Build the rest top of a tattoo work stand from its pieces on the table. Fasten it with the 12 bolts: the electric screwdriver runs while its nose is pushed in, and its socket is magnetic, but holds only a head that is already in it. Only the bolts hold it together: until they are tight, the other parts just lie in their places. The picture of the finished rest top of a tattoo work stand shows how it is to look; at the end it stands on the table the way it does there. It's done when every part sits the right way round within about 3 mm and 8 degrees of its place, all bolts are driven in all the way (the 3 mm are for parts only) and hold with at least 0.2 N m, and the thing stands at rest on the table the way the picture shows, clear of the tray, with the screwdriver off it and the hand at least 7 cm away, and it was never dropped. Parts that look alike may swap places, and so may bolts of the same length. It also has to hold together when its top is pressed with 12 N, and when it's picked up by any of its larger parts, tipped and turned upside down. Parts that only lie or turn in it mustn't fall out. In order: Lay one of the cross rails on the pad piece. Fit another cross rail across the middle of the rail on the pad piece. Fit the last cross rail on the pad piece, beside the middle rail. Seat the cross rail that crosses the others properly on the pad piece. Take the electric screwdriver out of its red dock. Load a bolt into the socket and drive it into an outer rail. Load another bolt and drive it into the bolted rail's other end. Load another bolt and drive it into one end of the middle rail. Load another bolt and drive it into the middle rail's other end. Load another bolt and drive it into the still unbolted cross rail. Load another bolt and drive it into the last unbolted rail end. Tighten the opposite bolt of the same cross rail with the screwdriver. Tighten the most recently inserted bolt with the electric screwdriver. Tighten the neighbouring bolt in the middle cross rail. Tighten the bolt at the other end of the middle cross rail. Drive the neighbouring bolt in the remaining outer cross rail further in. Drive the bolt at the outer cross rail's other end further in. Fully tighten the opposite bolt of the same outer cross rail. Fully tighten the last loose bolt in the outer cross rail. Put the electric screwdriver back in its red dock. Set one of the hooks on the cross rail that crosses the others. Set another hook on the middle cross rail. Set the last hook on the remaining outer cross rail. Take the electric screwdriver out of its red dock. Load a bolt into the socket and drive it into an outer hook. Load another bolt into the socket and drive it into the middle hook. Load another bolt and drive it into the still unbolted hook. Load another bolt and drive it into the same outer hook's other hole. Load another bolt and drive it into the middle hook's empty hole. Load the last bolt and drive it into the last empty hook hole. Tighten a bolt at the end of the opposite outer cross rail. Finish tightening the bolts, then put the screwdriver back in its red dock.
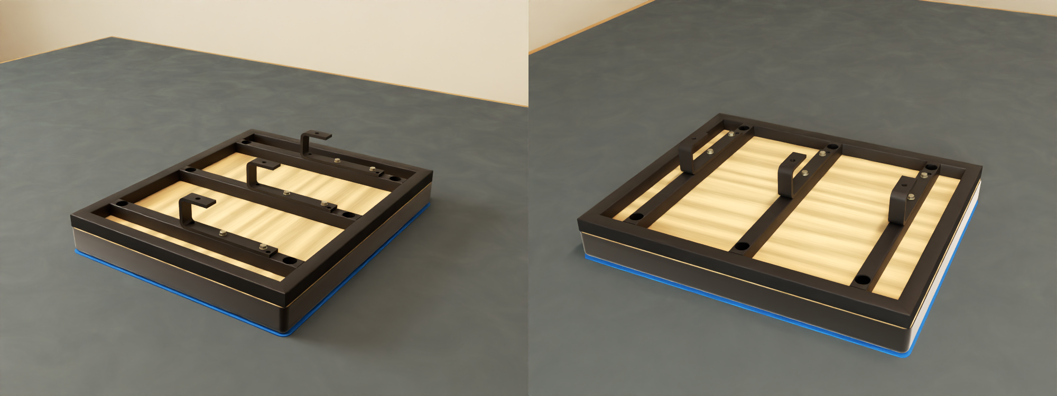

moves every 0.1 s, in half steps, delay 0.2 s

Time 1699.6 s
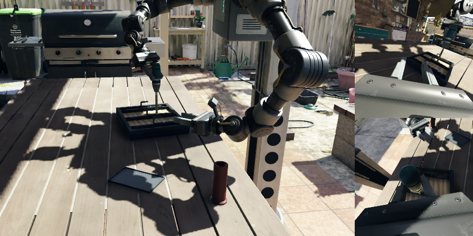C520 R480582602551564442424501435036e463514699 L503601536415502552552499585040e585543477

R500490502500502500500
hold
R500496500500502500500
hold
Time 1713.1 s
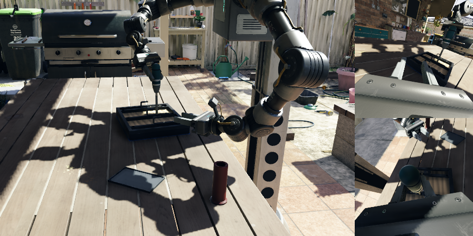C520 R480583602546563437419501441036e465517703 L503601536415502552552499585040e585543477

R498500500498512502500
R498500500498512502500
R498500500500512500500
R498500500500514500500
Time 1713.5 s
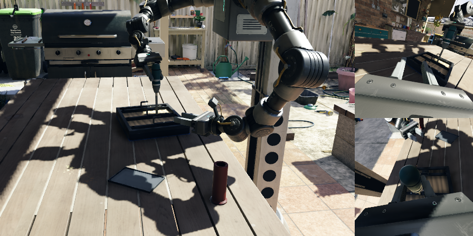C520 R480583602540563434414501449036e466519707 L503601536415502552552499585040e585543477

R498500500500514502500
R498500500500512502500
R498500500500512502500
R498500500500512500500
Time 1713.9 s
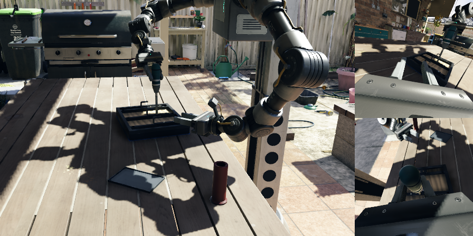C520 R480583602534563430410501457036e468521710 L503601536415502552552499585040e585543477

R498500500500514502500
R498500500500514500500
R498500500500512502500
R498500500500512500500
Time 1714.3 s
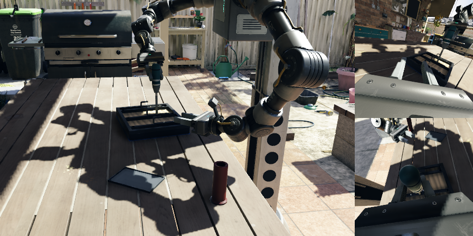C520 R479583602528563428406501465036e469523712 L503601536415502552552499585040e585543477

R498500500500512502500
R498500502500514502500
R498500502500512502500
hold
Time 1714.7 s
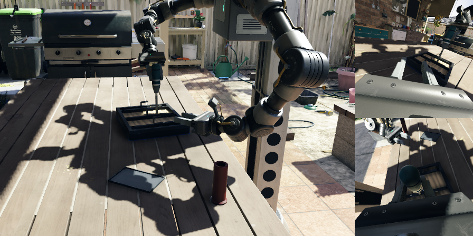C520 R479583602522563426404501473036e470524714 L503601536415502552552499585040e585543477

R498500500500502500500
hold
hold
hold
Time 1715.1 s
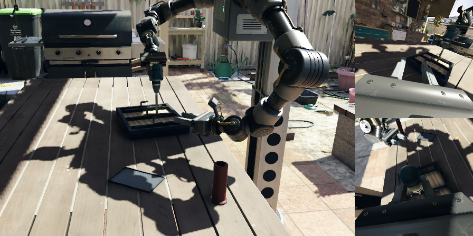C520 R479583602519563425403501477036e471525715 L503601536415502552552499585040e585543477

hold
hold
hold
hold
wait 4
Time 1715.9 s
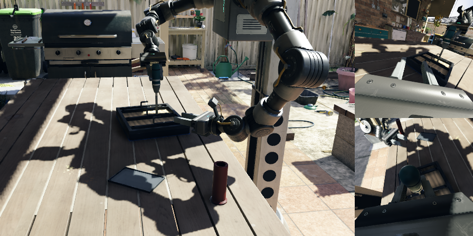C520 R479583602519563425403501477036e471525715 L503601536415502552552499585040e585543477

hold
hold
hold
hold
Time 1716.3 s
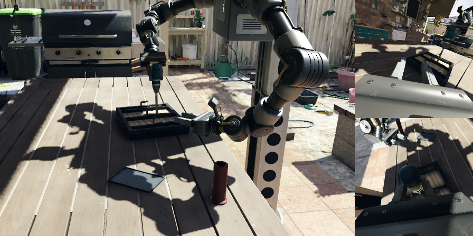C520 R479583602519563425403501477036e471525715 L503601536415502552552499585040e585543477

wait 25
R500496500
R500492500
R500486500500500502500
R500478502
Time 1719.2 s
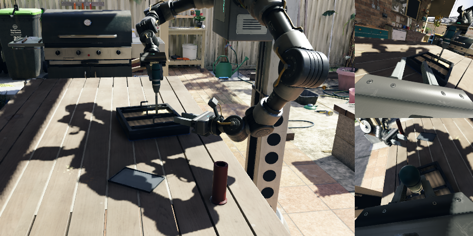C520 R479583602519563425403501477036e471525715 L503601536415502552552499585040e585543477

R502480504
R504486504500498502500
hold
hold
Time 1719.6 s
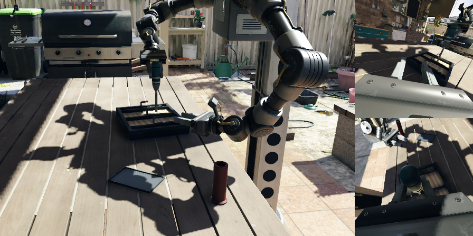C520 R479580602518564425403500477036e470523715 L503601536415502552552499585040e585543477

hold
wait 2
R500498500
hold
hold
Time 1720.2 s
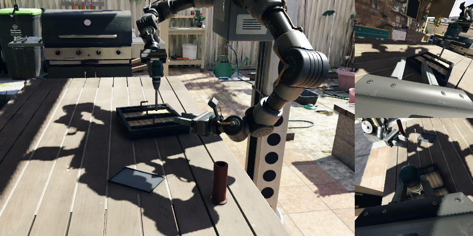C520 R479579602518564425403500476036e470522715 L503601536415502552552499585040e585543477

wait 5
R500500500
R502508500
R502514498498502500500
R502516498
R500514500
hold
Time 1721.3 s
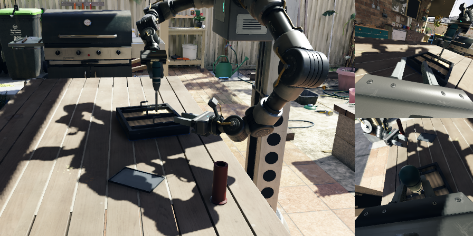C520 R479581602518563425403500477036e471525715 L503601536415502552552499585040e585543477

hold
hold
hold
hold
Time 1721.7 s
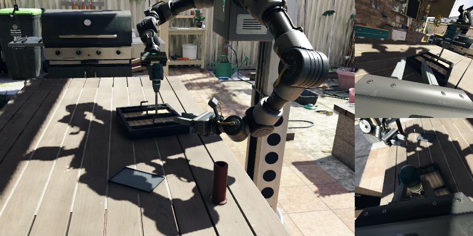C520 R479582602518563424403499477036e471525715 L503601536415502552552499585040e585543477

hold
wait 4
R502500502
R500498502
hold
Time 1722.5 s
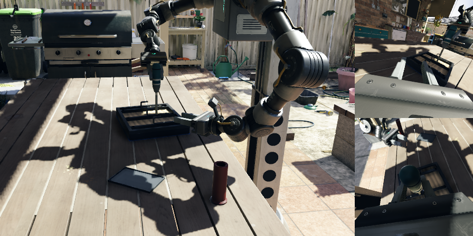C520 R479582602518563424403499477036e471525715 L503601536415502552552499585040e585543477

hold
hold
hold
hold
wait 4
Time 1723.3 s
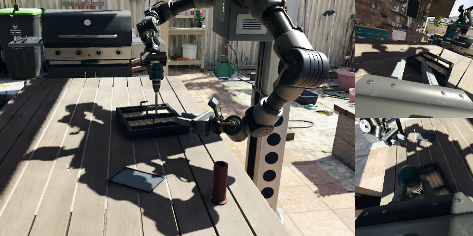C520 R479582602518563425403500477036e471525715 L503601536415502552552499585040e585543477

R502498500500496500500
R502496500500490500500
R502496500500486500500
R500496500
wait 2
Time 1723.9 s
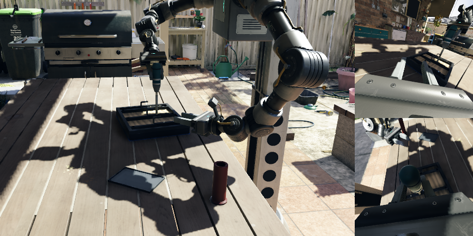C520 R480582602522563426404500472036e470524714 L503601536415502552552499585040e585543477

hold
hold
R500500500
R500510500
R502518500
